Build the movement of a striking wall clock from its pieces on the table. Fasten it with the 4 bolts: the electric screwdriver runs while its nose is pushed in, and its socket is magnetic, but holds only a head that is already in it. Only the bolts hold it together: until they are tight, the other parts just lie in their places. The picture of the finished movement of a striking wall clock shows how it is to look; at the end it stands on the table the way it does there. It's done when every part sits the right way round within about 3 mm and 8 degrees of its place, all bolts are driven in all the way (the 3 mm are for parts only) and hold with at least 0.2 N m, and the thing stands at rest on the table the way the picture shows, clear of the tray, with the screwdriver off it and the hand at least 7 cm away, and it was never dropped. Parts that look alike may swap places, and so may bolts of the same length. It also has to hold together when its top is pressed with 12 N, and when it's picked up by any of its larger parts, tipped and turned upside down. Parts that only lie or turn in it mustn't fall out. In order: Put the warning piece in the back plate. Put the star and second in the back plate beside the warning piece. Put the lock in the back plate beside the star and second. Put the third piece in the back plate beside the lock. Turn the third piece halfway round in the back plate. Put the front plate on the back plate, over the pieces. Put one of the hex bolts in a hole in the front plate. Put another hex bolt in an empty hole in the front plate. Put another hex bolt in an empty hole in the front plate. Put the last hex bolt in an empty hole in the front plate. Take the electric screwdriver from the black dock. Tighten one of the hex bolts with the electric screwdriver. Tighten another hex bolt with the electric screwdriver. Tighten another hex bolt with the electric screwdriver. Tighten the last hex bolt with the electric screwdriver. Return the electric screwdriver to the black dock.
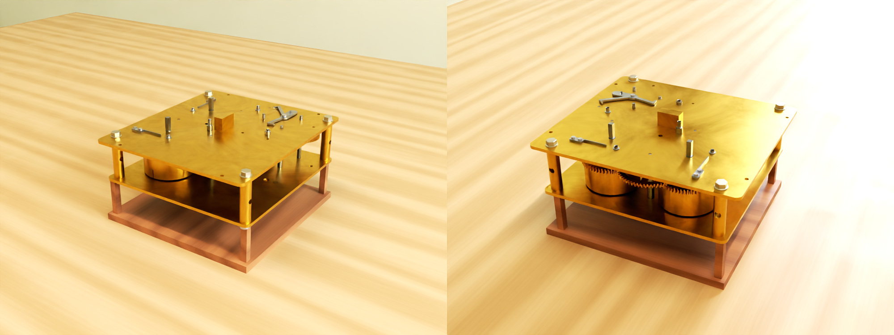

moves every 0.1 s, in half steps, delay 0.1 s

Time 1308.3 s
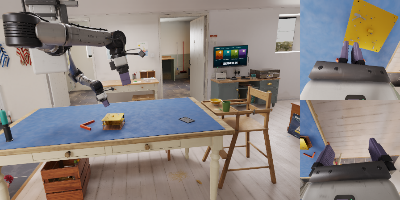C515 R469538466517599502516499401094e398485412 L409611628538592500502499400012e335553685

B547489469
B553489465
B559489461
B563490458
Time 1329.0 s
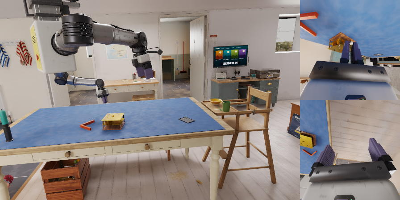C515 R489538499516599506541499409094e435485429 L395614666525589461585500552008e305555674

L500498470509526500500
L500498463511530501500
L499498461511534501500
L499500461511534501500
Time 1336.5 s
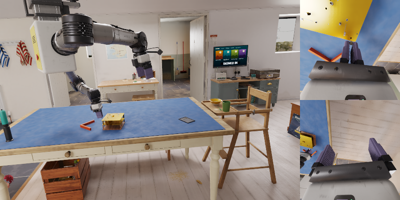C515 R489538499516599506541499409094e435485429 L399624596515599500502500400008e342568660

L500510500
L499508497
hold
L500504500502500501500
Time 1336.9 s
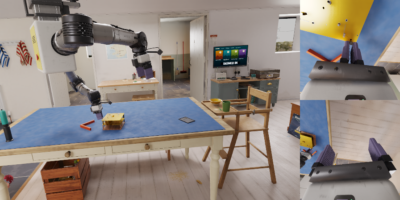C515 R489538499516599506541499409094e435485429 L398626596515599500502500400008e342569659

L501504503
L499504502
L500504500
hold
hold
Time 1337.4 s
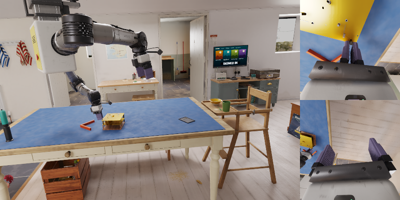C515 R489538499516599506541499409094e435485429 L399627596515599501502501400008e342569659

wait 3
L502504501
L502506501
L503506502
L505506503
hold
L506508501500500500500
hold
L502506501
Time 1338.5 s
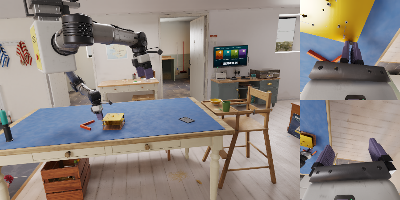C515 R489538499516599506541499409094e435485429 L399627596515599501502500400008e342569659

L502502501500500500500
L502502501500500496500
L502502501501500487500
L500502500500500479500
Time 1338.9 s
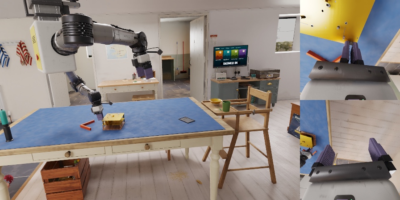C515 R489538499516599506541499409094e435485429 L400628596516599501502500400008e342569659

L500502500500500479500
L500504500500500479500
L499504502500500479500
L499504502500500484500
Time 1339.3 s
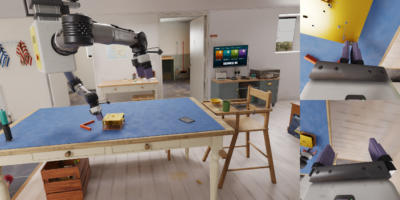C515 R489538499516599506541499409094e435485429 L399628596533595501502500400008e335570659

L500504500500500491500
hold
hold
hold
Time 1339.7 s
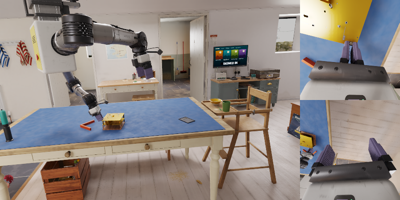C515 R489538499516599506541499409094e435485429 L399629596538592501502501400008e334570659

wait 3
L498502499
L498502499500500500514
L498502499500500500504
hold
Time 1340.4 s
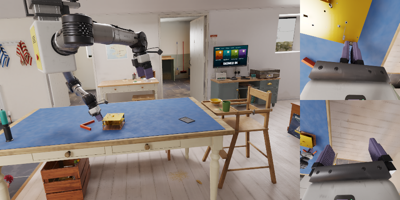C515 R489538499516599506541499409094e435485429 L399629596538592501502501400009e333570659

hold
hold
hold
L500498500
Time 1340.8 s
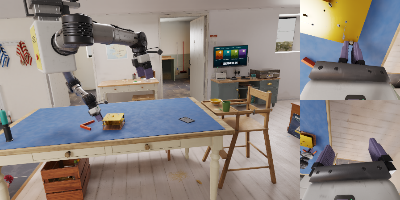C515 R489538499516599506541499409094e435485429 L399629596538592501502501400012e333570659

L498490499e505496507
L496478500
L495466502
L495456502
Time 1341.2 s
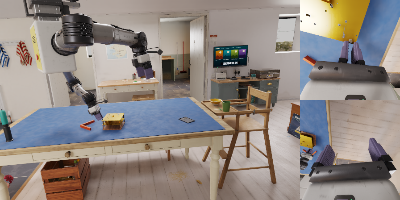C515 R489538499516599506541499409094e435485429 L398626596538593501502501400012e334569660

L500444500
L502440501
L502452501e512492511
L500468500
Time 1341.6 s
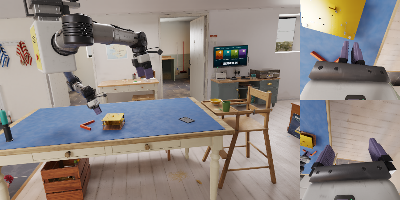C515 R489538499516599506541499409094e435485429 L398613596538592501502500400012e335567663

L500482500
hold
hold
hold
hold
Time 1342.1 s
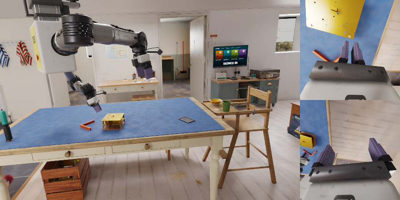C515 R489538499516599506541499409094e435485429 L398611596538593501502501400012e335567664

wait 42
B503499499
B508496498
B514492497
B520489495
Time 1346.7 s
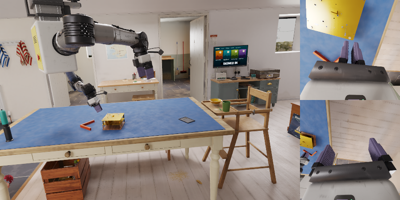C515 R491538499516599506540499409094e436485429 L400611596538593501501501400012e337567664

B525486494
B531483493
B537480491
B541478490
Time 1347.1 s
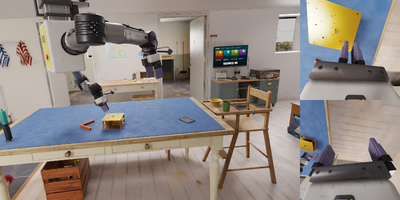C515 R506538497516599505538499408094e449485429 L417611596538592500499501400012e357567665

B546476489
B550474488
B555472487
B558472486
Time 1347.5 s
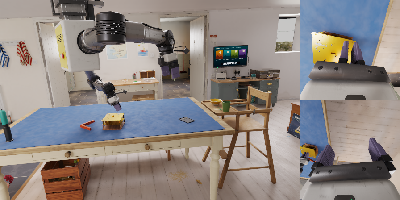C515 R528538494516599505535499406094e469485428 L443611596538592499495501400012e385567668

B561471486
B563470486
B565470485
B567471484
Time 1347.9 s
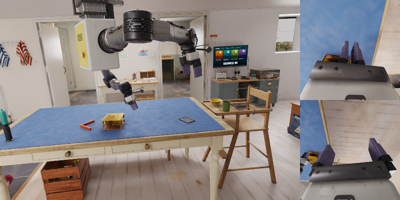C515 R551538491516599504531499405094e487485427 L470611596538592497492501400012e410567670

B567472484
B567472485
B566473485
B566475485
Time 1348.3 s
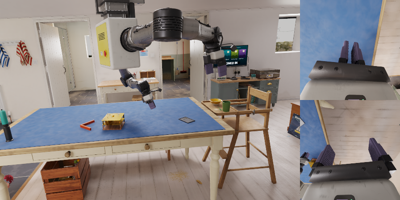C515 R579538487516599504527499404094e512485427 L503611596538593496487501401012e447567672

L500500500 B564477486
B561478486
B558479487
B555481488
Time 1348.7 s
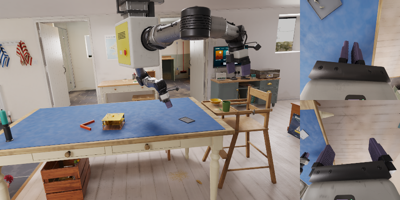C515 R605538484516599503523499403094e535485426 L534611596538592494483501402012e481567675

B551484489
B546486490
B540487491
B535489492
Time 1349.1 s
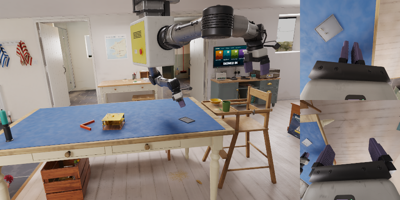C515 R627538481517599502519499402094e557485426 L560611596537592493479501402012e514567676

B529492493
B523494495
B516495497
B510497498
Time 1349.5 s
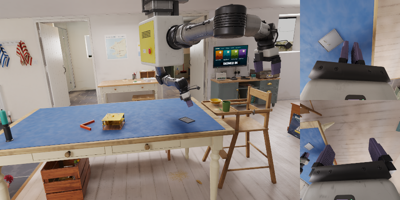C515 R635538481517599502518499402094e565485426 L570611597537592492478501403012e524567677

hold
hold
hold
hold
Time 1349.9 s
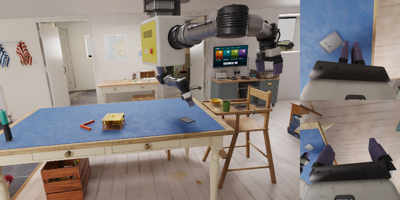C515 R637538480516599502517499402094e567485426 L571611596537593492477501403012e527567677

hold
hold
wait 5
L499502502499498502500
L500506509497494510500
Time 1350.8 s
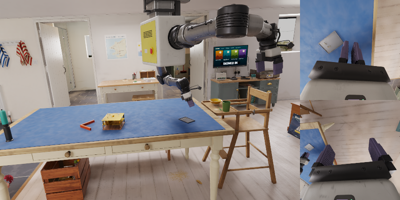C515 R637538480517599502517499402094e567485426 L572611597537593492478500402012e527567677

L499510518495488518500
L502514526492484523500
L500516530492480527500
L500516530491480529500
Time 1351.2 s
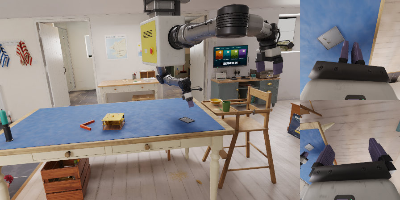C515 R637538480516599502517499402094e567485426 L571614602522597490490492401012e526566680

L501516528490480531500
L500516530490480531500
L500516530491480529500
L500516530491480529500
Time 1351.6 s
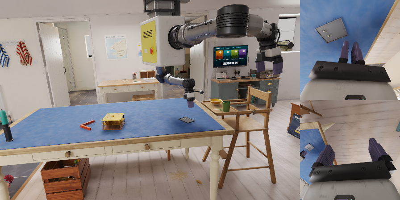C515 R637538480517599502517499402094e567485426 L571617607504599485505485401012e525565682

L500516530491478529500
L500514530491478529500e502490513
L500514530491480529500
L504514530491480529500
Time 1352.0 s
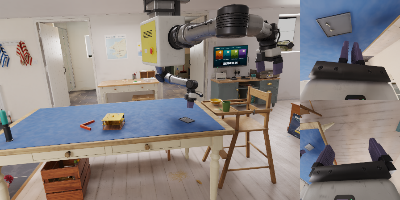C515 R637538480516599502517499402094e567485426 L571620613485596477525481405012e525563684

L502514529490480531500
L502514529490480531500
L502514529491480529500
L502512526491480529500
